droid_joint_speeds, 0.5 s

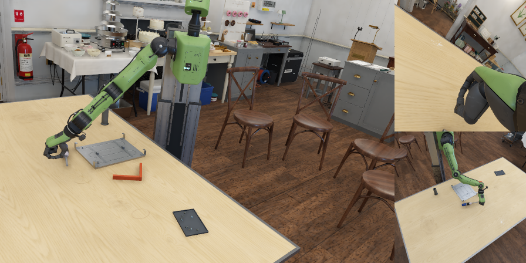R joints 17 41 60 -71 66, 449 -617 817, -10 -8 -99, 20 -98 5, 0, tips 18 40 106, 20 52 107, 6 44 65, -10 42 57. Torso joints 750. Base. Camera 1901 -328 1657, -89 21 -40, 16 98 15

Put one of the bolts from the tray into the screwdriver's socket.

[-0.02, -0.09, 0.04, -0.03, 0.01, 1.00, 0.000, 0.000, 0.000, 0.000, 0.000, 0.000, 0.000, 0.000, 0.000, 0.000, 0.000, 0.000, 0.000, 0.000, 0.000, 0.000]
